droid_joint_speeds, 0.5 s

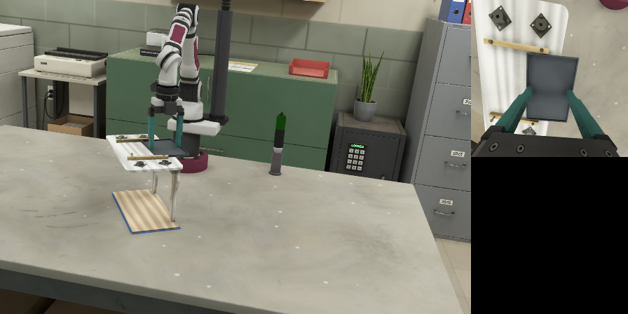R joints -6 21 98 -19 71 -52, 396 41 205, 0 0 -100, -61 79 0, 71. Camera 1778 473 669, -94 -15 -32, -19 98 9

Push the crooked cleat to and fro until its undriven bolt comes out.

[0.01, -0.01, 0.02, -0.02, -0.01, -0.14, 0.00]
